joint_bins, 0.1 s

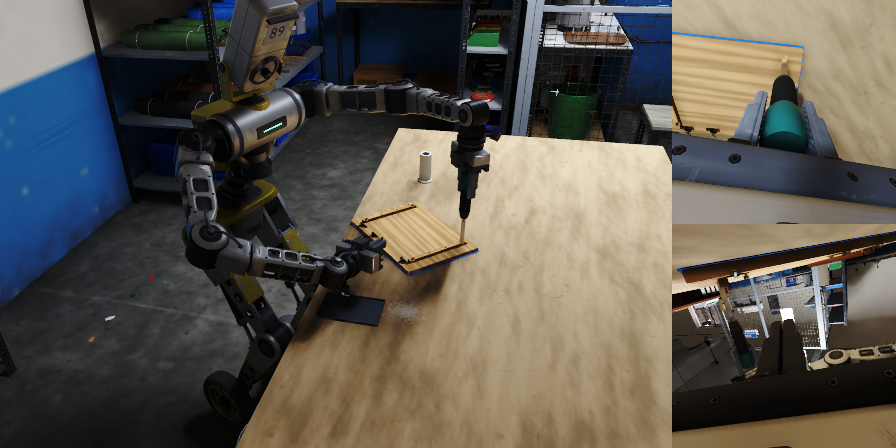R joints 63 40 -90 82 -12 45 -110, 466 -15 76, 0 99 -15, -100 -1 -2, 2. L joints 96 17 -87 43 91 -98 -98, 602 185 181, 0 0 -100, 83 -55 0, 36. Torso joints 323. Base. Camera 1148 -1082 888, -53 68 -51, 80 59 -4

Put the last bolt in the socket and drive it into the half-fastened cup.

127 128 128 128 128 128 128 0 128 128 128 128 128 128 128 60 128 128 128 128
